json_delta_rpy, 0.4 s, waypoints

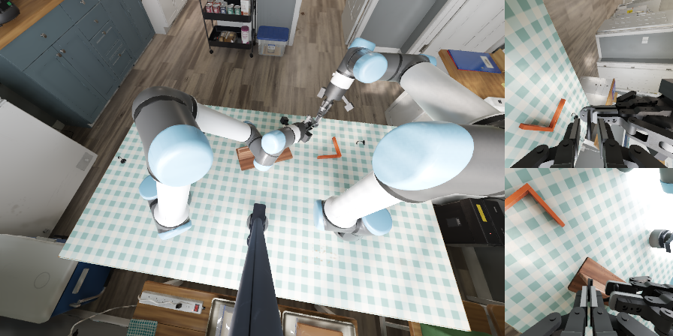R 470 -213 242, -36 22 -91, -79 45 42, 3. L 423 -175 236, 69 -59 -42, 36 -23 91, 22. Camera -100 9 842, 42 6 -91, 15 -99 0

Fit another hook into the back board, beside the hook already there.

{"right": {"position": {"x": 0.1, "y": 0.2, "z": 0.1}, "grip": 0.00}, "left": {"position": {"x": 0.1, "y": 0.0, "z": 0.0}, "grip": 0.00}}
